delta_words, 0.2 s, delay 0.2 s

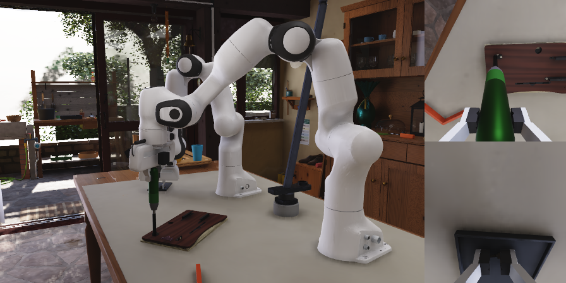R -270 471 1778, -1 100 0, -100 -1 0, 11. L -193 268 1146, -3 100 2, 46 -1 89, 33. Camera 487, 0 14 99, 100 1 0

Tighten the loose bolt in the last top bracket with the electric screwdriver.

R close 2 L right 0 tipaway 0 close 33
